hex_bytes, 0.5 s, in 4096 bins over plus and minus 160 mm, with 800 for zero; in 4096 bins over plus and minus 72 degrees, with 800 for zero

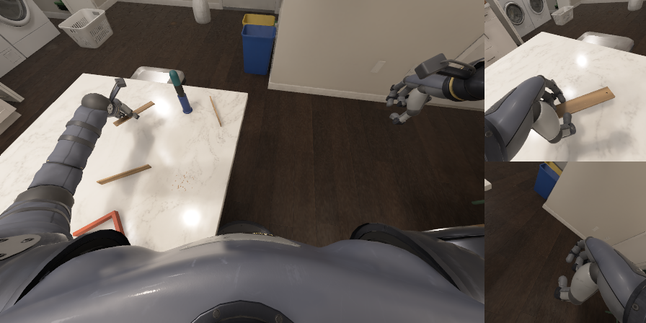R 392 321 315, 0 100 0, 19 0 98, 17, tips 17 25 107, 17 69 108, 7 44 74, -10 40 66, -22 39 59. L -484 545 527, 24 93 29, 78 0 -63, 12, tips 18 -28 107, 18 -64 108, 6 -45 63, -10 -42 57, -21 -42 51. Base. Camera 596, 0 89 47, 100 0 0

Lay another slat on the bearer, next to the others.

800800800800800800D2980080080080080080080080080080080080080080080080B8077E5800800800FFF800800800800800800800800800800800800800800800800800800
